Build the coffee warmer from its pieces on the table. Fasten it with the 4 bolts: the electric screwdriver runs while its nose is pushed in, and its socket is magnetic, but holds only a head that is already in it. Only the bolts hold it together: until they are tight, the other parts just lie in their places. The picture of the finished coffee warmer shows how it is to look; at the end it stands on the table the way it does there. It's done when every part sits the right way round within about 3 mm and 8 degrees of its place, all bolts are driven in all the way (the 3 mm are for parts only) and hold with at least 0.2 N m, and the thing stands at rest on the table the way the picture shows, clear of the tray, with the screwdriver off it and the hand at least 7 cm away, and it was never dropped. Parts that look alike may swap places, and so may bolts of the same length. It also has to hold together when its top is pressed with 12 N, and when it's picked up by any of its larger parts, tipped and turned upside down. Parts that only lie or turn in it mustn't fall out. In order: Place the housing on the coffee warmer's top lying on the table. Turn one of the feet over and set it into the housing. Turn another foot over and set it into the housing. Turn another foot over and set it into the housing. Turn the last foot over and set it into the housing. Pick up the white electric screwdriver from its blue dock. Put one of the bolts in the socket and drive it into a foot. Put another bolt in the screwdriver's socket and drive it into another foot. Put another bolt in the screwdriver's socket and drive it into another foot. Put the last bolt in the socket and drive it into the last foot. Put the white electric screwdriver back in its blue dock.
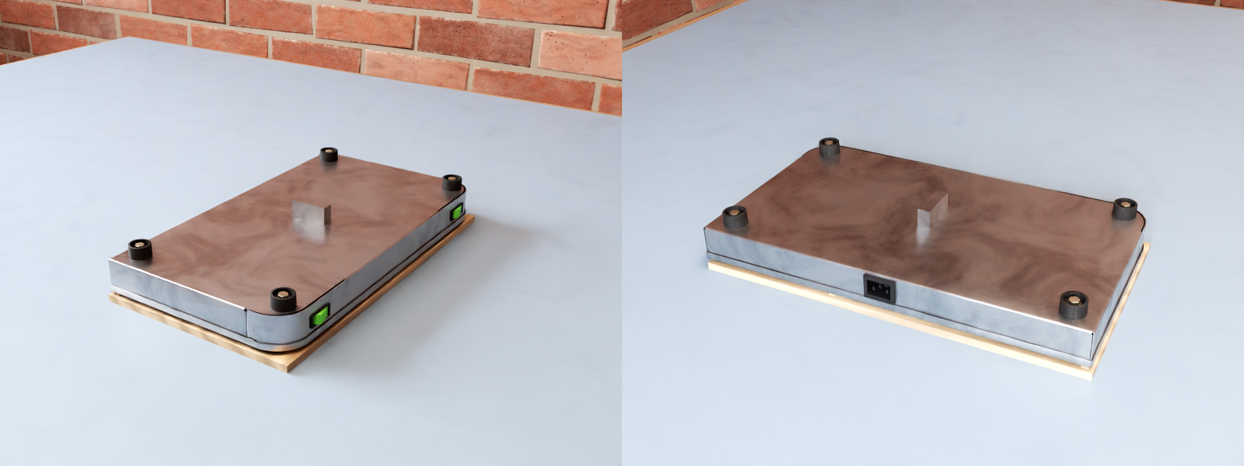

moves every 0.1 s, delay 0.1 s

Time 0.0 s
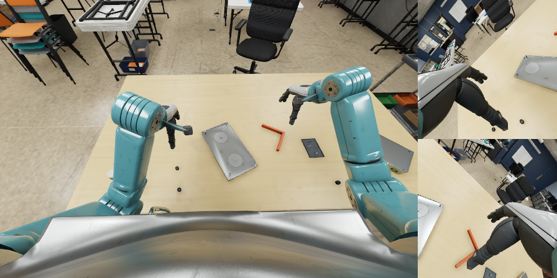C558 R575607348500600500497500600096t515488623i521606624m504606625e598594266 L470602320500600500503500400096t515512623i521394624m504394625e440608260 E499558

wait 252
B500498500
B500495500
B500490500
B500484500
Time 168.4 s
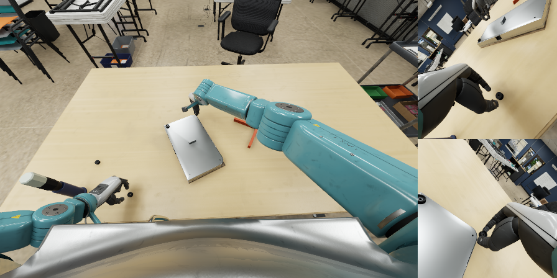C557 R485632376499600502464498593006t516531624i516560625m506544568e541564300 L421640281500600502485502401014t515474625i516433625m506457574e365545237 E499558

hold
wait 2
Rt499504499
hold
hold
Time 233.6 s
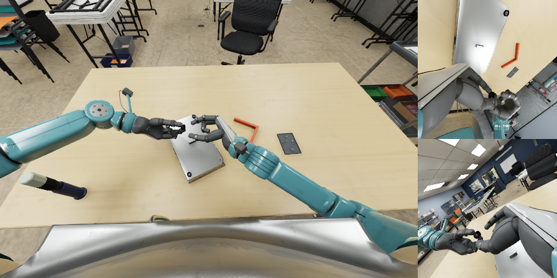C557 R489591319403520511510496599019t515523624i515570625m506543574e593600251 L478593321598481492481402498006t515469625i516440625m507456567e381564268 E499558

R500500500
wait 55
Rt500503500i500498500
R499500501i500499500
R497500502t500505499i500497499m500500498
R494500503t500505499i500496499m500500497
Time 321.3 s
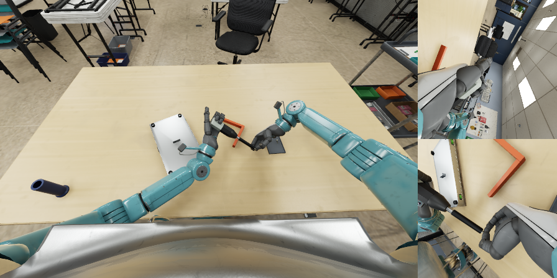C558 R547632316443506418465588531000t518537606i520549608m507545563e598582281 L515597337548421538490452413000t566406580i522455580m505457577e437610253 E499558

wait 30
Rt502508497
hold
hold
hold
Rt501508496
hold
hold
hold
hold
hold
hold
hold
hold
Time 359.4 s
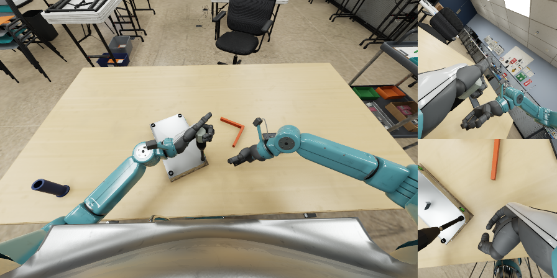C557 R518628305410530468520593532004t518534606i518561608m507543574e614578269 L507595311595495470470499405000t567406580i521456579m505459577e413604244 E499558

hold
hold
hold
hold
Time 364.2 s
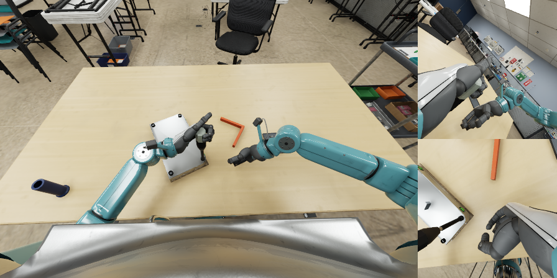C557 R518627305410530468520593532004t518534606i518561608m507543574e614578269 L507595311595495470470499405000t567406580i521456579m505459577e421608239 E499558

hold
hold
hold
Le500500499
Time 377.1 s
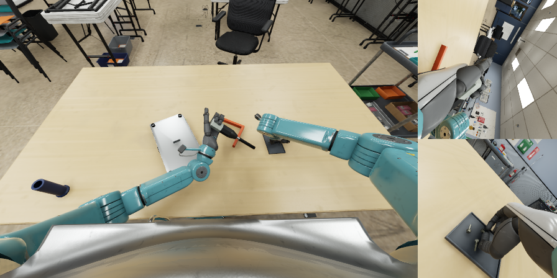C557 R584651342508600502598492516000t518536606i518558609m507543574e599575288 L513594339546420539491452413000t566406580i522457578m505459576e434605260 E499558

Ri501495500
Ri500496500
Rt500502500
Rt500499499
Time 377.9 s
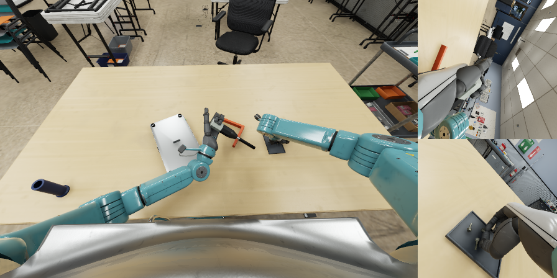C558 R585655338508600501599492515000t518537606i519552607m507543572e599578284 L514597336547420538489452413000t566406580i522457578m505459576e434608259 E499558

Rm500500497
Rm500500497
R500501500m500500497
Rt500504498m500500497
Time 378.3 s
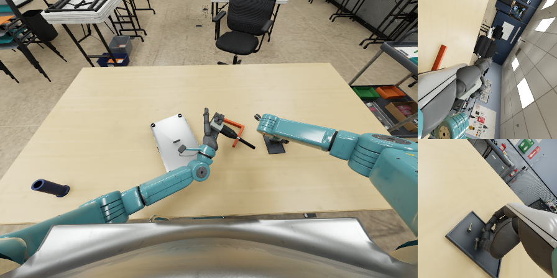C557 R584652342508600501598492516000t518538606i520552608m507544569e599575288 L513594339546420539491452413000t566406580i522457578m505459576e434605260 E499558

Ri500495497m500500497
Rm500500497
Rm500500497
Rm500501498
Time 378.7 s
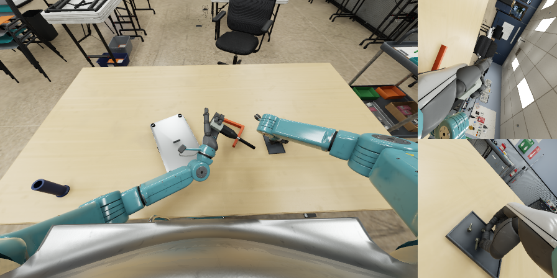C557 R584652342508600501598492516000t518538606i519552608m507544565e599575288 L513594339546420539491452413000t566406580i522457578m505459576e434605260 E499558

Rm500501498
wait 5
Rt501507497i502492496m500500501
R500499499t501509495i502490494
R500497499
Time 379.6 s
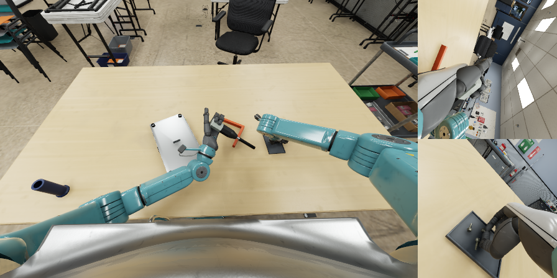C557 R584652342508600501598492516000t518538606i519552608m507545563e599575288 L513594339546420539491452413000t566406580i522457578m505459576e434605260 E499558

R500495500m500501500
R500493500
R499492499500499500500
R499491499501498501500
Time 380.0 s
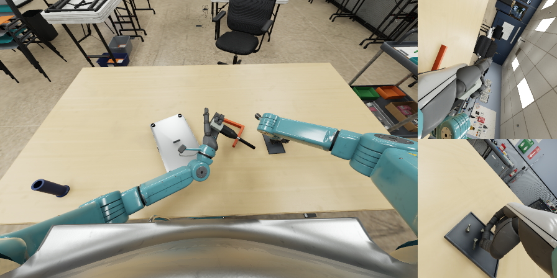C558 R585653338508600501599492515000t518538606i520551608m507545563e600578284 L514597336547420538489452413000t566406580i522457578m505459576e434608259 E499558

R500490498502497502500
R499489497503495503500
R499489497503494503500t501509496
R498489496504492504500
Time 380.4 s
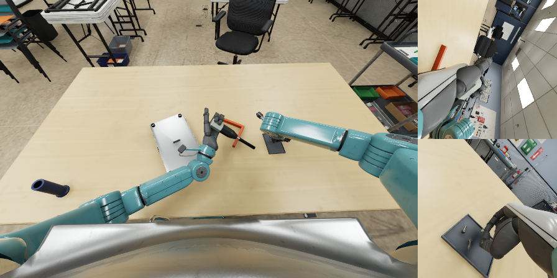C558 R584649337505600504598494519000t518538606i520551608m507545563e604576282 L514597336547420538489452413000t566406580i522457578m505459576e434608259 E499558

R497489495505491505500
R497490494506489505500e520489488
R497492494507488506500
R497493493508487506500m500500499
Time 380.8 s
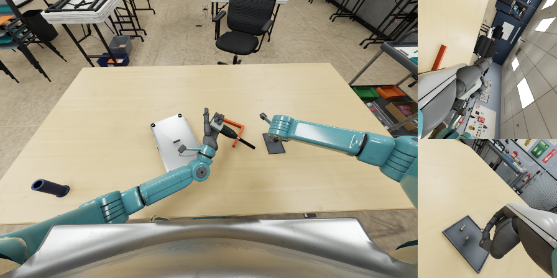C558 R583644335498599511595498532000t518538606i520551608m507545563e612572277 L514597336547420538489452413000t566406580i522457578m505459576e434608259 E499558

R497495491508487505500
R496496491509487504500
R496496491509487504500i502490493
R496496492510487504500
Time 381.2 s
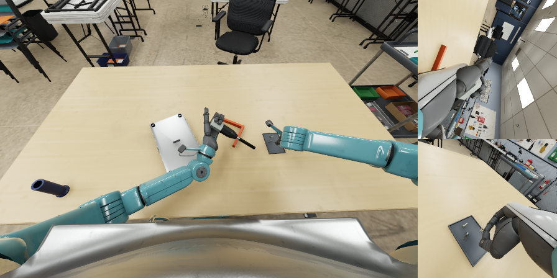C558 R581642332488597522587500549000t518538606i520551608m507545562e619568270 L514597336547420538489452413000t566406580i522457578m505459576e434608259 E499558

R495496492510487503500
R493496491510488502500
R491497490511488502500
R488497489511488501500
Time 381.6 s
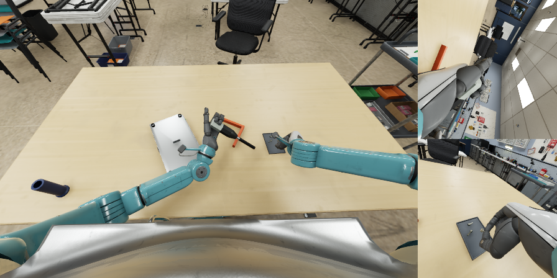C558 R579640329479592532577495564000t518538606i519551608m507545562e625566262 L514597336547420538489452413000t566406580i522457578m505459576e434608259 E499558

R486496488512489500500
R482496487512489500500
R479496486513490499500e498507496
R477496486513491499500
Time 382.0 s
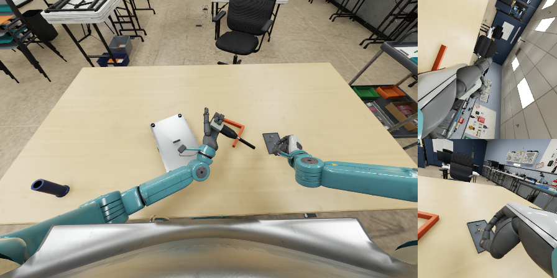C558 R572638325472586543565484574000t518538606i519551608m507545562e626567257 L514597336547420538489452413000t566406580i522457578m505459576e434608259 E499558

R476495487512492498500
R476496487510493498500
R477495489509494499500
R479496491508496499500
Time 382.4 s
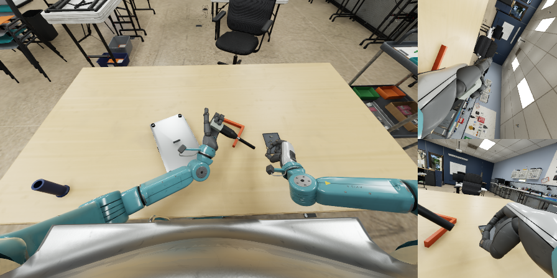C557 R561633323468578553554469578000t518538606i519551608m507545562e624569261 L513594339546420539491452413000t566406580i522457578m505459576e434605260 E499558

R481496493507497499500
R485496495505498499500
R488497497503498499500
R492498499502499500500
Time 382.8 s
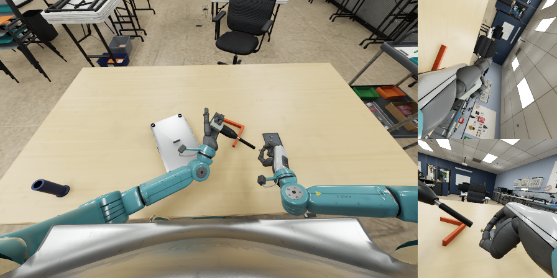C558 R554634317467573560551460576000t518538606i519551608m507545562e621578257 L514597336547420538489452413000t566406580i522457578m505459576e434608259 E499558

R495499500e497501505
R498499501
hold
hold
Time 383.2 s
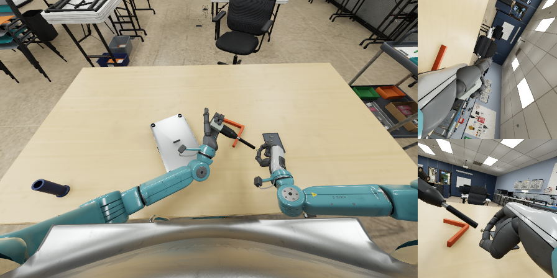C557 R551630320466572560549459577000t518538606i519551608m507545562e620576263 L513594339546420539491452413000t566406580i522457578m505459576e434605260 E499558

hold
Rt501508496
hold
hold
Ri502490492
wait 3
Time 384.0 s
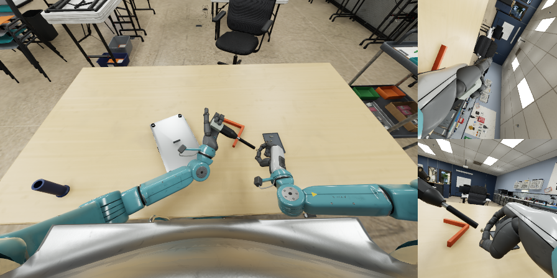C557 R551630320466572560549459577000t518538606i520551608m507545562e620576263 L513594339546420539491452413000t566406580i522457578m505459576e434605260 E499558

hold
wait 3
R500499500499499500500
R500499500498498501500
R500499501495497502500
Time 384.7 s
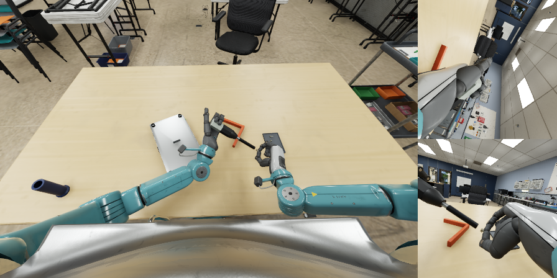C557 R551630320465572560548460578000t518538606i520551608m507545562e620575263 L513594339546420539491452413000t566406580i522457578m505459576e434605260 E499558

R500500501492496503500
R499499501490495504500
R499498501489494505500
R499498502488493505500
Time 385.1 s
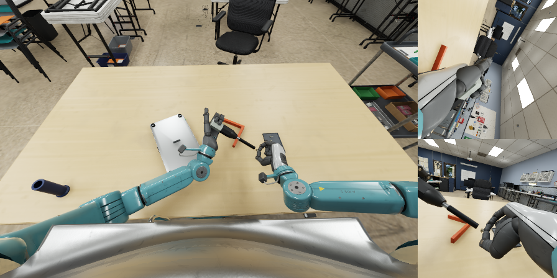C557 R550630320459576550546470584000t518538606i520551608m507545562e623571263 L513594339546420539491452413000t566406580i522457578m505459576e434605260 E499558

R499499502487493505500
R500499502488493505500
R500499502489494505500
R500499501490495505500
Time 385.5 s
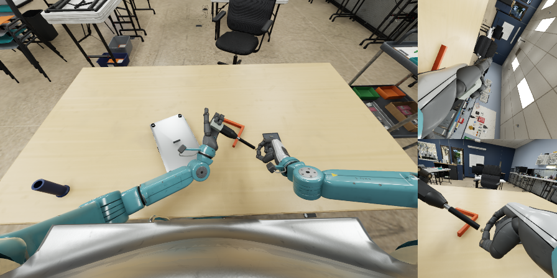C557 R550630320449580531538488592000t518538606i520551608m507545562e627564262 L513594339546420539491452413000t566406580i522457578m505459576e434605260 E499558

R500499501493496503500
R500500501496497502500
R500500500
R500500500499500500500
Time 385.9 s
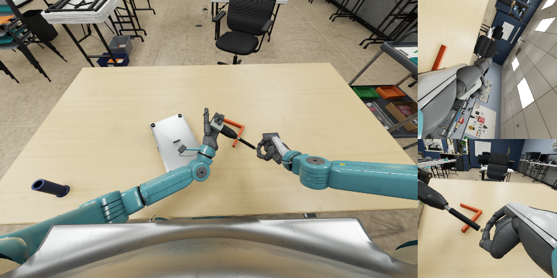C557 R549629320444580519533500594000t518538606i520551608m507545562e628560262 L513594339546420539491452413000t566406580i522457578m505459576e434605260 E499558

hold
hold
hold
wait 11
R499500500500500499500
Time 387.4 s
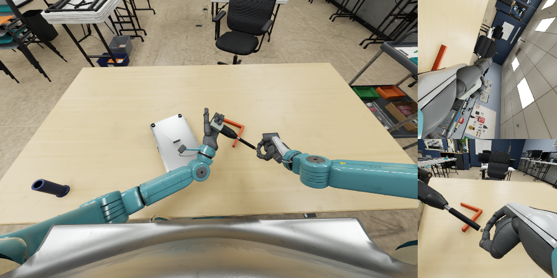C557 R549629320444581519533501594000t518538606i520551608m507545562e628559262 L513594339546420539491452413000t566406580i522457578m505459576e434605260 E499558

hold
R498499500
Rt501508497
R499499501500500499500
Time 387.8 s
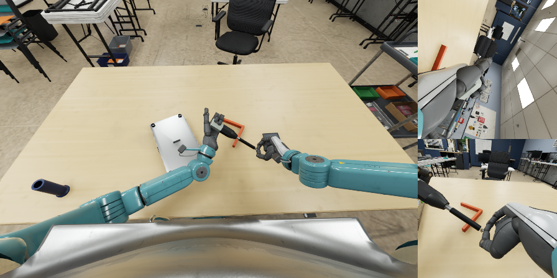C557 R549629320445581519533501594000t518538606i520551608m507545562e628560263 L513594339546420539491452413000t566406580i522457578m505459576e434605260 E499558

R499499501
R499499500499500500500
R499499500499499501500
R499499501498498501500
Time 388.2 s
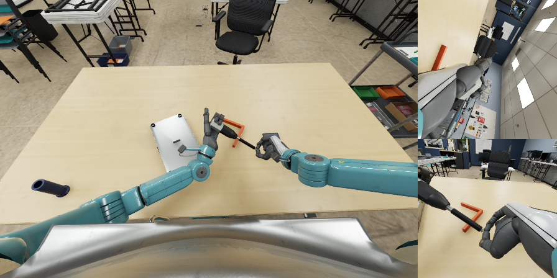C558 R549632317445582519534502594000t518539606i520551608m507545562e628563259 L514597336547420538489452413000t566406580i522457578m505459576e434608259 E499558

R499500501495498502500
R499500501493497502500
R499500501492496503500
R500499501491496503500
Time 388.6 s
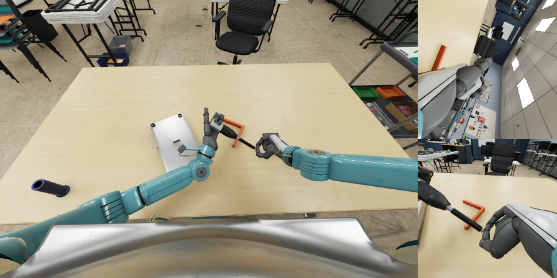C557 R548629320442581510529509595000t518539606i520551608m507545562e628558264 L513594339546420539491452413000t567406580i522457578m505459576e434605260 E499558

R500499500491496503500
R499500500491495503500
R499500501491495504500e499489509
R499500501491496504500
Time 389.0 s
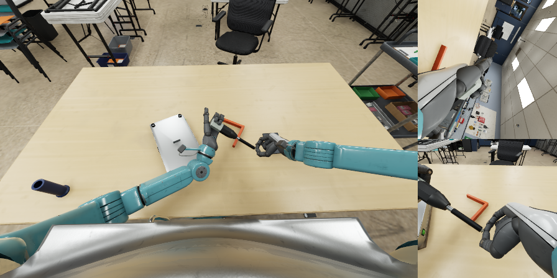C557 R548629320438579495522523595000t518539606i520551608m507545562e628554266 L513594339546420539491452413000t567406580i522457578m505459576e434605260 E499558

R500500501491496503500
R500500500491495503500
R500500501491495503500
R500500501491496503500
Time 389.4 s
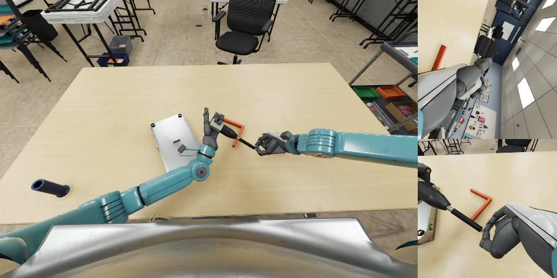C558 R549632317435574482516536592000t518539606i520551608m507545562e628553265 L514597336547420538489452413000t567406580i522457578m505459576e434608259 E499558

R499500501491496503500
R499500501491495503500
R500500501491495503500
R500500501491496503500e493493512
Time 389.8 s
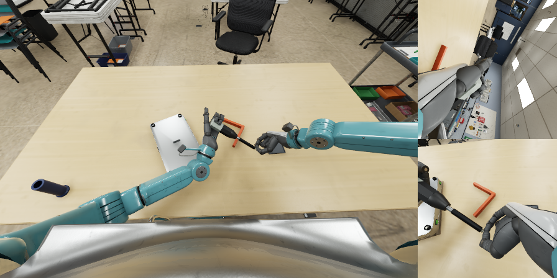C558 R548632317433568469508548587000t518539606i520551608m507545562e626549270 L514597336547420538489452413000t567406580i522457578m505459576e434608259 E499558

R499501500491496503500
R499501500491496503500t502507497
R499501500491496504500
R499500501491495504500
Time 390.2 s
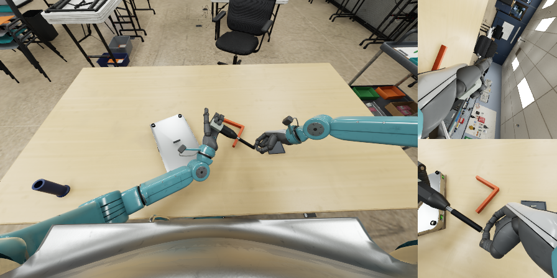C557 R548629320433560456500559581000t518538606i520551608m507545562e623545278 L513595339546420539491452413000t567406580i522457578m505459576e434605260 E499558

R499500500491495503500
R499500500491496503500
R499500500491496503500
R499500501491496503500
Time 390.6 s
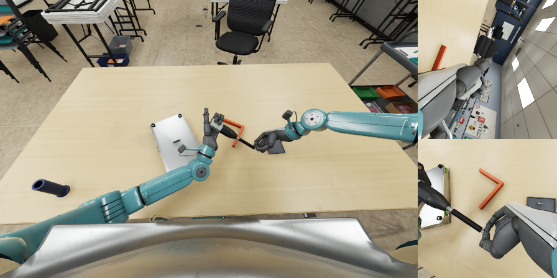C557 R547629319434550444491569572000t518538606i520551608m507545562e621549281 L513595339546420539491452413000t567406580i522457578m505459576e434605260 E499558

R499500501491495503500t502508497
R499500501492496503500
R498500500492496504500
R499500500491496504500
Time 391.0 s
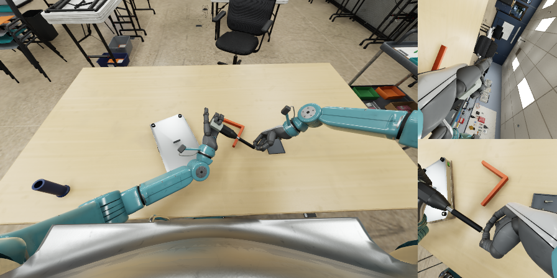C557 R547629319435539435484577562000t518538606i520551608m507545562e617552284 L513594339546420539491452413000t567406580i522457578m505459576e434605260 E499558

R499500500491495503500
R499500500491495503500i502489491
R499501500491495503500
R499501500491496503500
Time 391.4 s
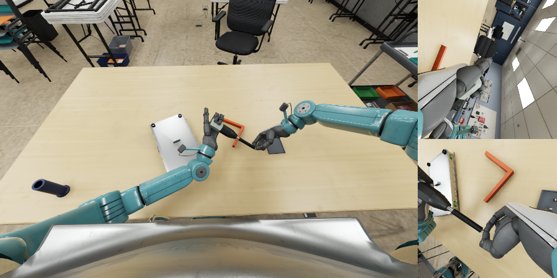C557 R547628319438527426475583550000t518538606i520551608m507545562e613556287 L513594339546420539491452413000t567406580i522457578m505459576e434605260 E499558

R499500500491496502500i502490492
R499500500491495502500
R499501500491495503500
R498500500492496503500
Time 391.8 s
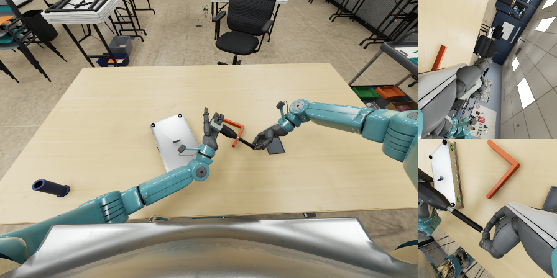C557 R547628319443514419469587538000t518538607i520551608m507545562e606560291 L513594339546420539491452413000t567406580i522457578m505459576e434605260 E499558

R498499500494497502500
R499499499496498501500
R499500499
hold
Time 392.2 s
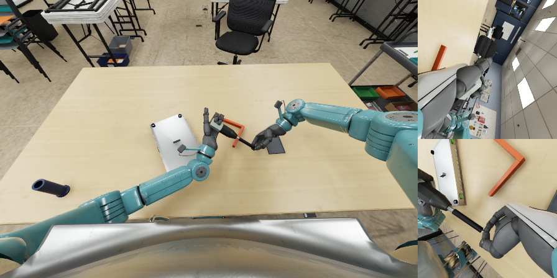C557 R547628319445506417465589530000t518539607i520551608m507545562e601563294 L513594339546420539491452413000t567406580i522457578m505459576e434605260 E499558

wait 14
R500500500
R501501499
R502502499
R503502499500500499500
R504502499501500499500
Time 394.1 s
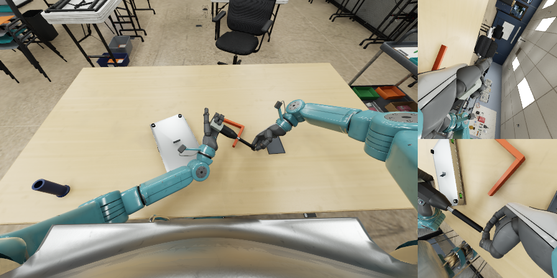C557 R547628318445506417465589530000t518538607i520551608m507545562e601564294 L513595339546420539491452413000t566406580i522457578m505459576e434605260 E499558

R504501498503501498500
R503501499506503497500
R502500499509505496500
R502499499512506495500
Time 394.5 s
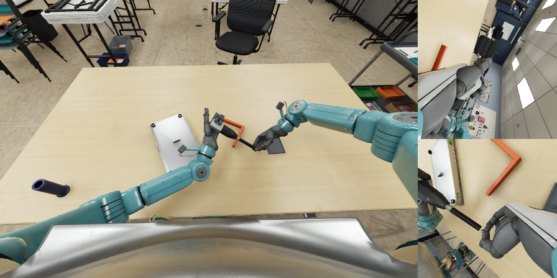C557 R549629318444511418468588534000t518538607i520551608m507545562e604562292 L513595339546420539491452413000t566406580i522457578m505459576e434605260 E499558

R501499500514507495500
R501499500516508494500t502508496
R500499499516508494500
R500498499517508494500e521482484
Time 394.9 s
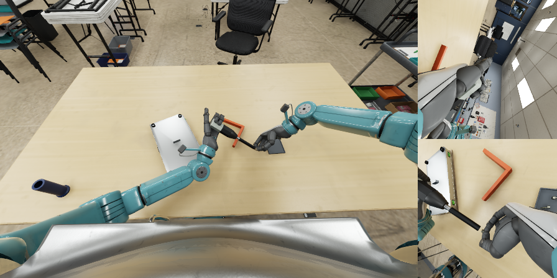C557 R549630318438531428479582554000t518538607i520551608m507545562e614556286 L513595339546420539491452413000t566406580i522457578m505459576e434605260 E499558

R501498499517508494500
R501498499516509494500
R501499499516509494500
R500499499516508494500
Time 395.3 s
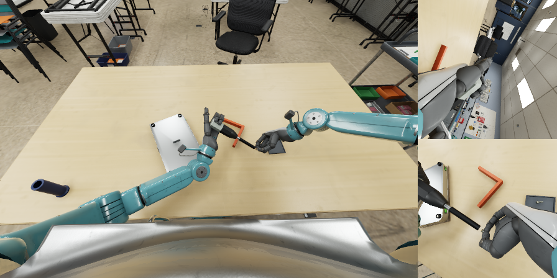C558 R550632315433552447494567574000t518538607i520551608m507545562e622552274 L514597336547420538489452413000t566406580i522457578m505459576e434608259 E499558

R500499499515507495500
R500499499514506495500
R499500498513506495500e507507485
R500500499513507495500
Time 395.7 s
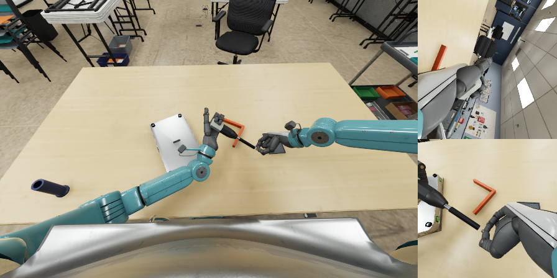C558 R550632316433567468507549587000t518538606i520551608m507545562e626548270 L514597336547420538489452413000t566406580i522457578m505459576e434608259 E499558

R501500499515508494500
R500499500516508494500
R500499500517509494500
R500499500517508494500i502490492
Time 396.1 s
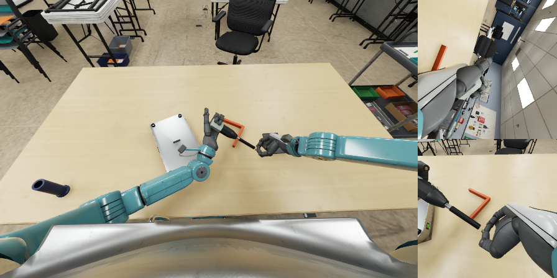C557 R549630319437577488518530594000t519538606i520551608m507545562e629551267 L513595339546420539491452413000t566406580i522457578m505459576e434605260 E499558

R500499500516507495500
R500499500513506496500
R500499499509505497500
R500500500506503498500
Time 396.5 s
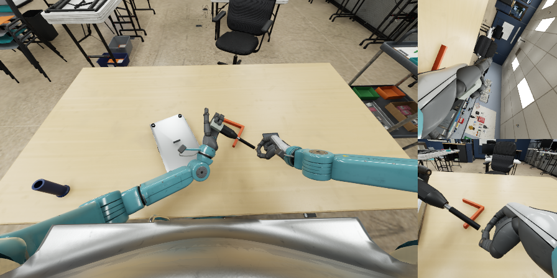C557 R549630320443581512530507595000t519538607i519551608m507545562e629558263 L513594339546420539491452413000t566406580i522457578m505459576e434605260 E499558

R499500500
hold
R500500500501500500500
hold
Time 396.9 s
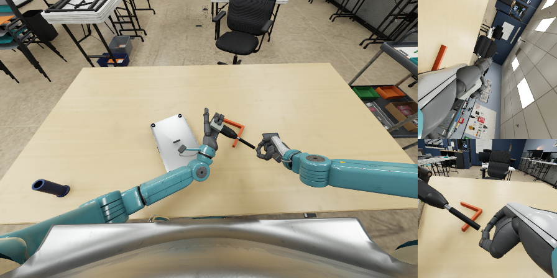C557 R549630320445581518532502595000t519538607i519551608m507545562e628560263 L513595339546420539491452413000t566406580i522457578m505459576e434605260 E499558

hold
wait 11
R500499500
R499499500500500499500
R498499501
